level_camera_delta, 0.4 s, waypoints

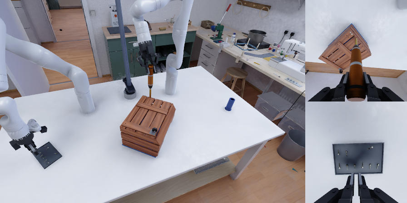R -588 740 465, 0 100 0, 77 0 -64, 8. L 1 440 808, 23 88 -42, 87 0 48, 31. Camera 807, 2 64 77, 100 -3 0

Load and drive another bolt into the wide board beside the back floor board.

R496516504500502500501 L500504500500500500470
